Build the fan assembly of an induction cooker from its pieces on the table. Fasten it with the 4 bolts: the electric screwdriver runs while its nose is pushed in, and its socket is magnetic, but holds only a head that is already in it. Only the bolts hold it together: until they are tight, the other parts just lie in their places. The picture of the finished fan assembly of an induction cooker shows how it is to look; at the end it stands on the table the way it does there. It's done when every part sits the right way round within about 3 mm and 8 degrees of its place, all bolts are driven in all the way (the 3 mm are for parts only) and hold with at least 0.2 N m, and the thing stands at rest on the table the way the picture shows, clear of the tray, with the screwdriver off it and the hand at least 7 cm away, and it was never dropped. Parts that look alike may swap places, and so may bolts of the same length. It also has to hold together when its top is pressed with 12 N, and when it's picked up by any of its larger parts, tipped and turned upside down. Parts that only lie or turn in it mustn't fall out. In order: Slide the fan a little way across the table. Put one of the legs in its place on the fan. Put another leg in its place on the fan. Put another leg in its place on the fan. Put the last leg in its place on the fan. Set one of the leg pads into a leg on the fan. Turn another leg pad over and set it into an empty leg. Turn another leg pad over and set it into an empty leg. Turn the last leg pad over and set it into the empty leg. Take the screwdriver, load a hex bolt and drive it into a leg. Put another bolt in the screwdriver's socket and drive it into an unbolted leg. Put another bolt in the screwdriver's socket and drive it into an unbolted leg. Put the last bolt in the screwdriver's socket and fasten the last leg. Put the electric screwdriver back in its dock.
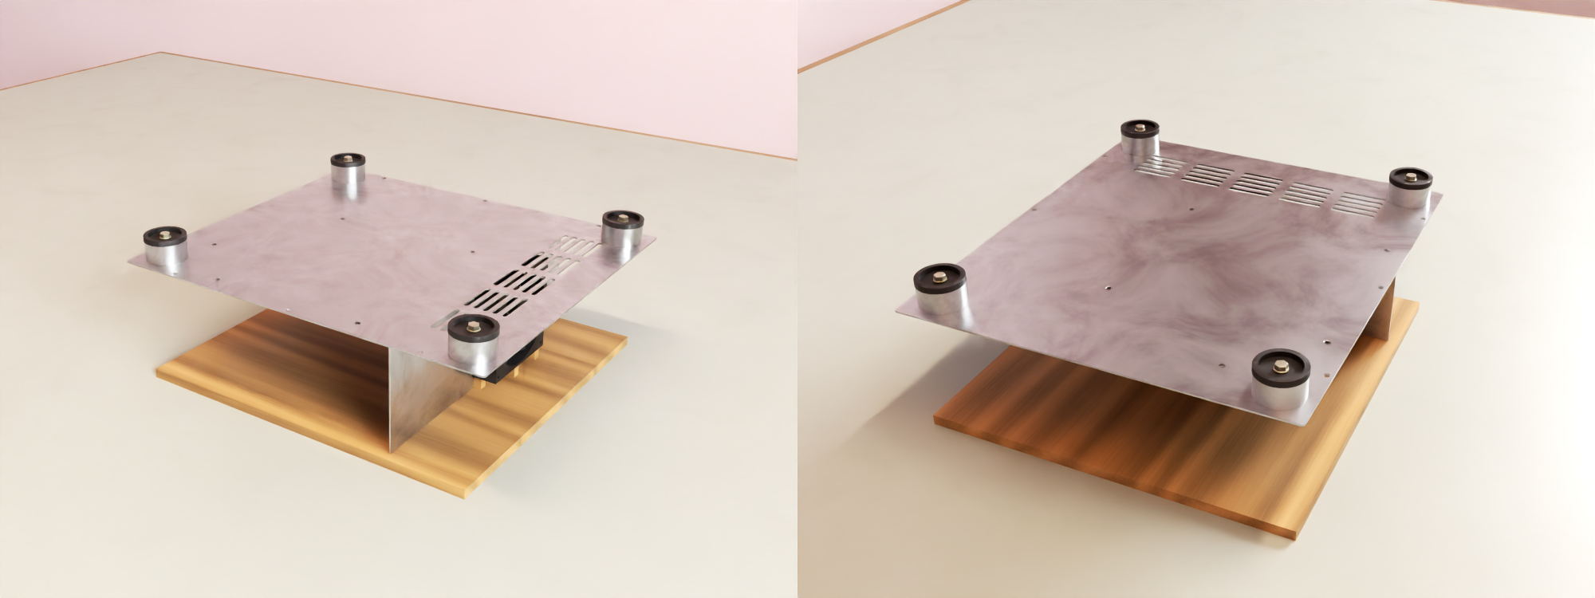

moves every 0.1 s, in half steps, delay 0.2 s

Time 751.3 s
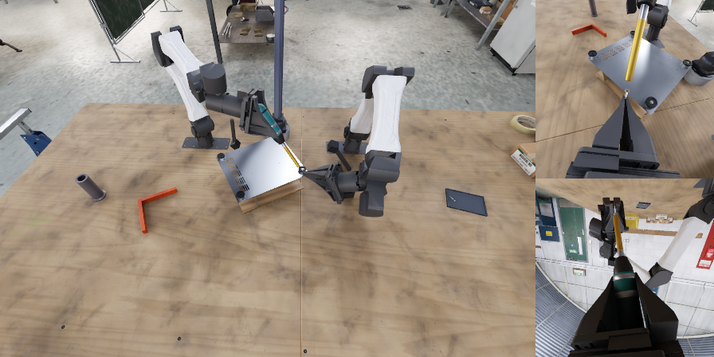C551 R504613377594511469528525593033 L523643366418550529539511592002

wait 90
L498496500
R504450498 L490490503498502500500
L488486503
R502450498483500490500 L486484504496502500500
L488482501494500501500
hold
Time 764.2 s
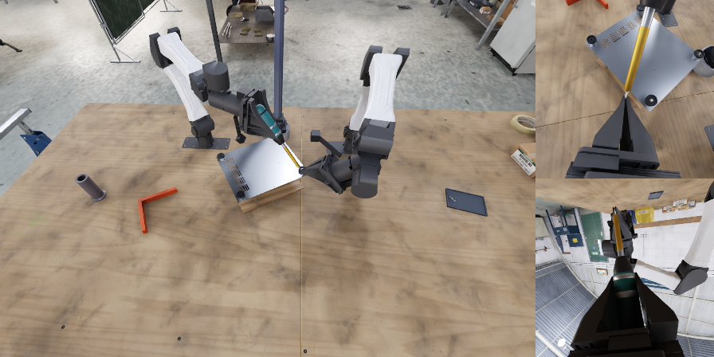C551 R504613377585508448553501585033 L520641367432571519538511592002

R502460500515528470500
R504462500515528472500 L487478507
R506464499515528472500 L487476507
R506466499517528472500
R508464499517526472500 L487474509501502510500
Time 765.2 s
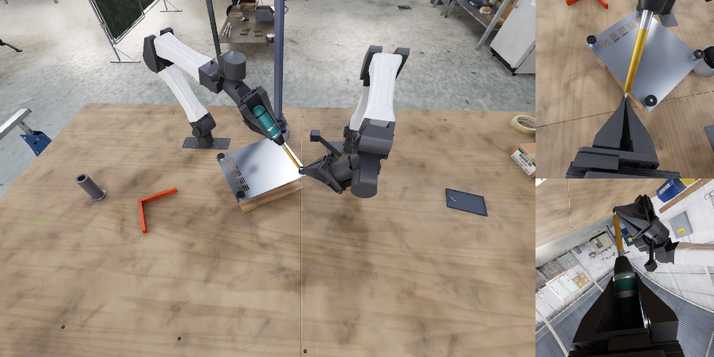C551 R503614376554516417580458544033 L520641367432571519538511592001

R510448501501510476500 L494486505500502504500
R508436501493504477500 L498494500498502500500
R508426499489502475500 L500502498498500496500
R508422497487502475500 L502504496
R508420497 L504504496498500496500
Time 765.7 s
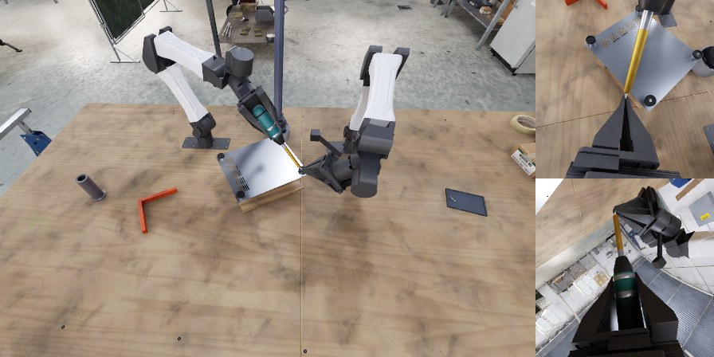C551 R502613377545519413581451532033 L520641367433571520538511592002

hold
hold
L502504496
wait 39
R508424497
R508434497489500477500 L502502498498500498500
R506446499490500481500 L500502500500500498514
R506448499 L498502502500500500509
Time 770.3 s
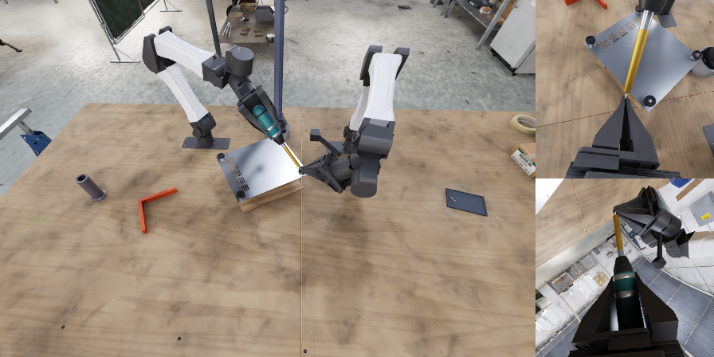C551 R502613377545519413581451532033 L520641367433571520538511592002

L502500500
L510496497500500498500
L519490494
L537480486496500496500
R504446498 L552474480494500497500
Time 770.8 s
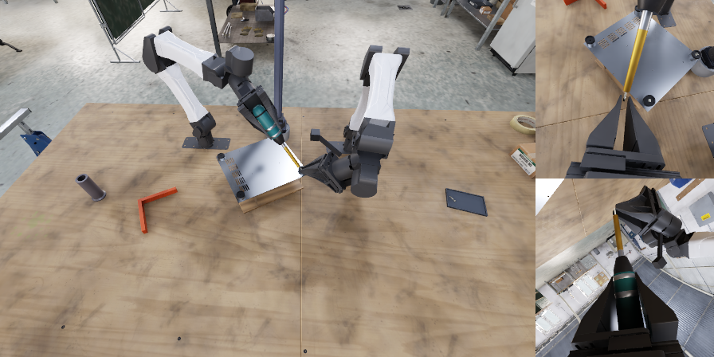C551 R502613377545519413581451532033 L522640367433571520538510592011

R496444496490500485500 L574480480485502494500
R485444496491500489500 L591492484479504490500
R480444486492500499500 L600508491474506487500
R477440474492500505500 L602516495472508485500
R476436464493498511500 L604522493472510485500
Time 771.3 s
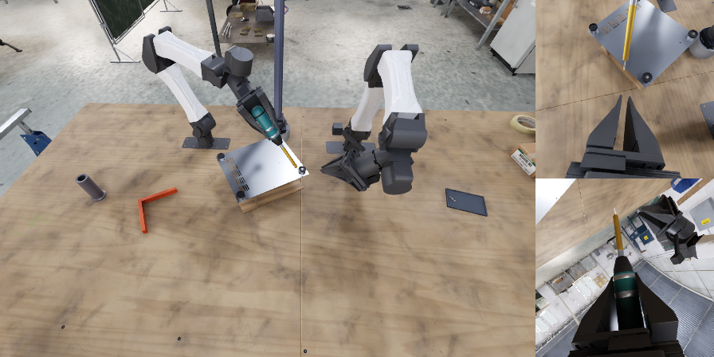C551 R499616376545524414584456531033 L540638363437577512541519589011

R473438459494498515500 L608530490474510483497
R469442455496496519500 L608530492476510481497
R467444453498494520500 L608530494478510480497
R466448449500494522500 L610528494482512480500
R468450447502492522500 L614526492483512478500
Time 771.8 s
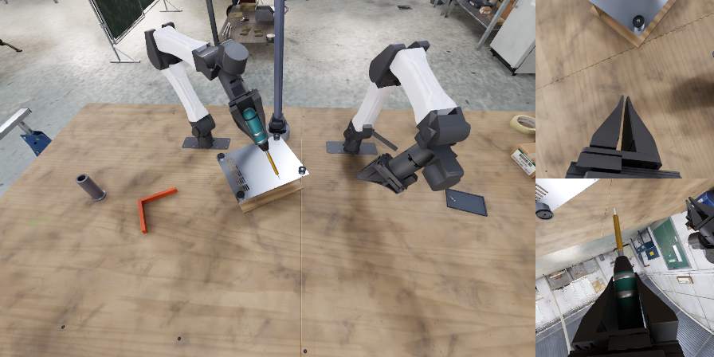C551 R490614369540541418592477533033 L565644361450586499552532580000

R468452447504492520500 L614528494485512477500
R468454449504492516500 L612530498487512477500
R471456453504492514500 L613530500489514477500
R473458457503490512500 L615528499489514477500
R478464460503492508500 L613526502491514477500
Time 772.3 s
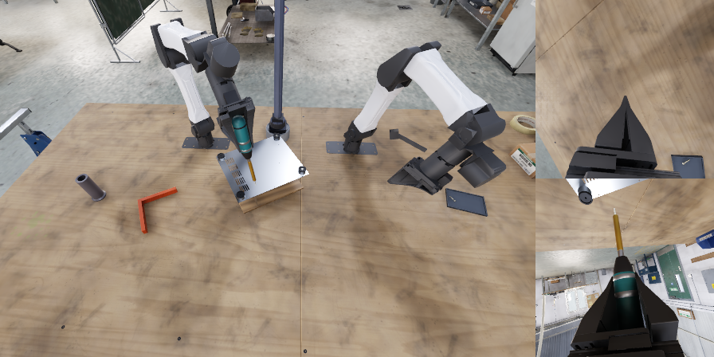C551 R480613360533562429592495538033 L591651360465593492565530570000

R480472464500494504500 L611526502493514477500
R486486467496494500500 L611524500497514476500
R491494469494496499500 L612522498499514476500
R497492476489498495500 L610522498502512478500
R502488484487498493500 L609524500502512480500
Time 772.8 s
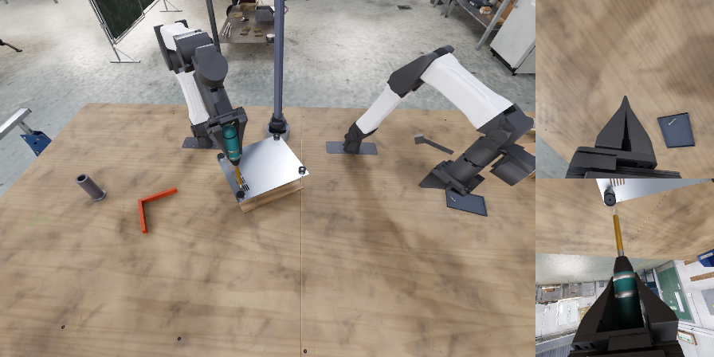C551 R475615356531571437590500543033 L617656361482598491578519560000

R505484487 L603528503504512481500
R505476487 L593528502504512483500
L580526499504510485500
R506462485 L568524499505510487500
L556522500505508489500
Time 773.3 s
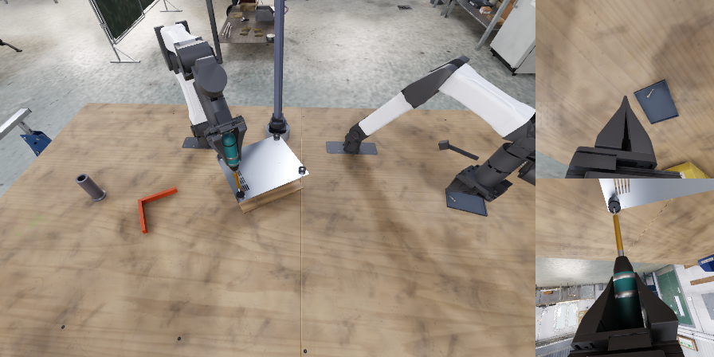C551 R474619355530572438590500544033 L641662361497600495585505552000

L547520503505506491500
R506462485 L537518504503504494500
R507464487485500492500 L526518503
L516518502502502498500
L508518501
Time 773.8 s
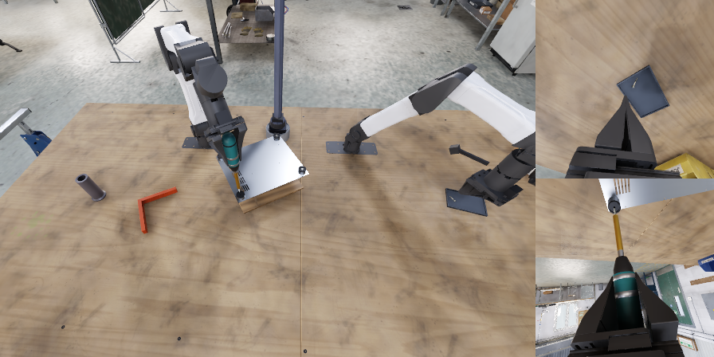C551 R474619355530572438590500544033 L648665361502600497587500549000

L504516504
hold
hold
hold
hold
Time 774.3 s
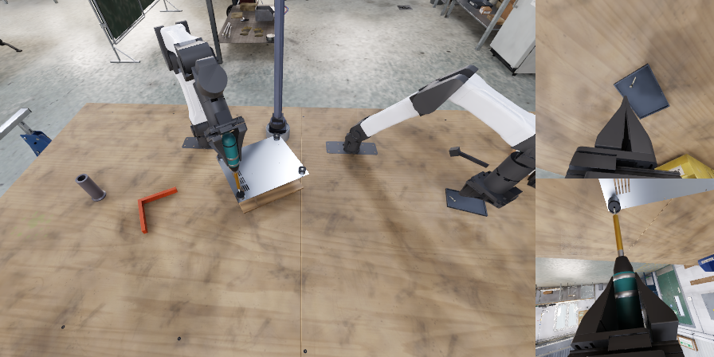C551 R474619355530572438590500544033 L649667361502600497587499548000

hold
hold
hold
hold
hold
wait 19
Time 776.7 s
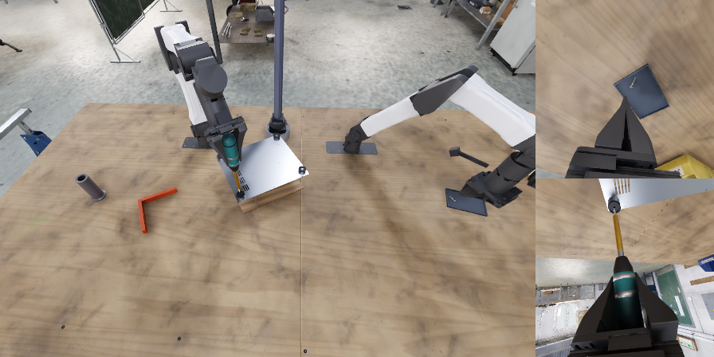C551 R474619355530572438590500544033 L649667361502600497587499548000

hold
hold
hold
hold
hold
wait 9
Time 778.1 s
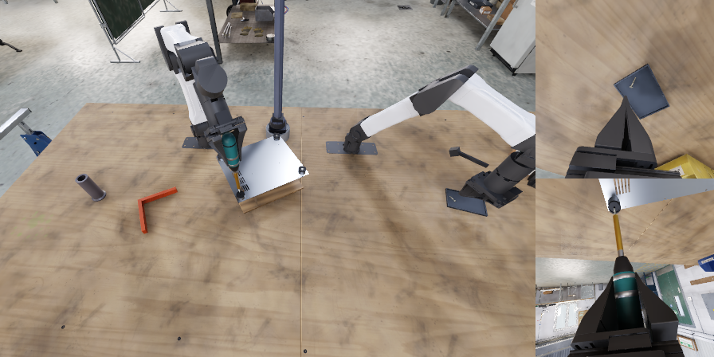C551 R474619355530572438590500544033 L649667361502600497587499548000

hold
hold
hold
hold
hold
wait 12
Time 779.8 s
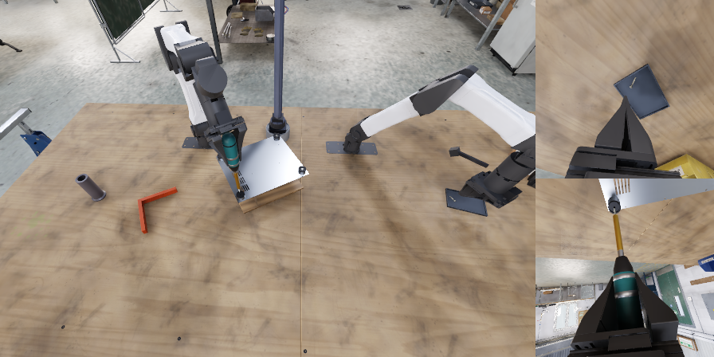C551 R474619355530572438590500544033 L649667361502600497587499548000

hold
hold
hold
hold
hold
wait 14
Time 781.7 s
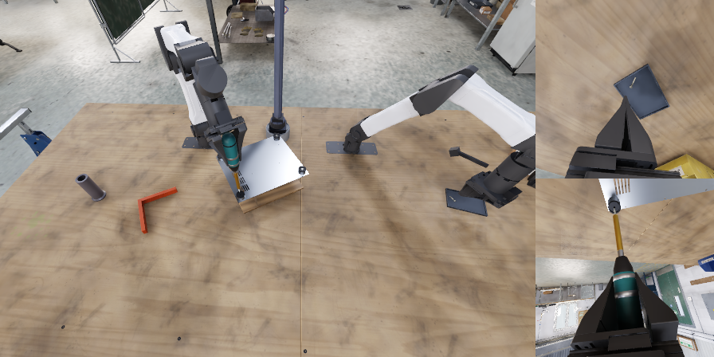C551 R474619355530572438590500544033 L649667361502600497587499548000

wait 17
R507464487 L504504504502500500500
R509468487 L504498504500496500500
R511474489483500492500 L504494504500490498500
R511476487 L507492505500482498500
R509474489 L507492505500476498500
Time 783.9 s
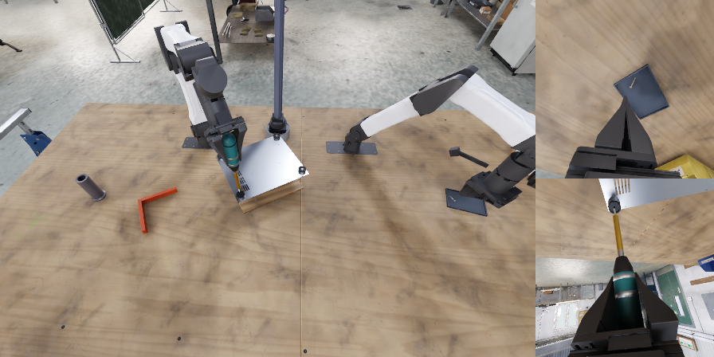C551 R475620355531572438590500544033 L649667362502600497587500550000

R511466487485498490500 L507490505498470498500
L507490505498466498500
R511462487485500490500 L505492508500462500500
R506464485483502492500 L505492508500460500500
R504466481 L505492508498460498500
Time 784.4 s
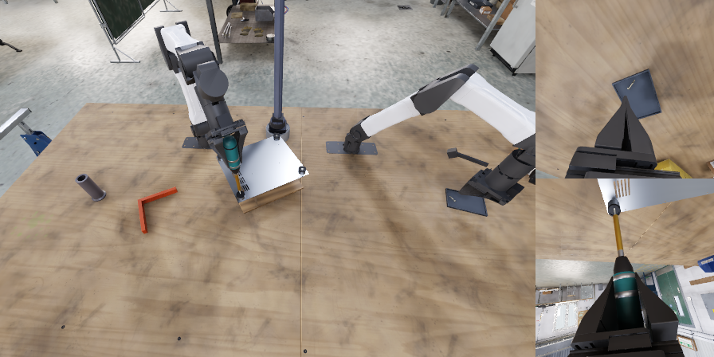C551 R475621356531572438590499544033 L649667363502600498574500567000

R504468481485502492500 L507492505498462498500
R510468485 L505492506498462498500
R515470486 L505490506498460498500
R512470485487498493500 L505490508498460498500
R512470485487498493500 L505490508498460498500
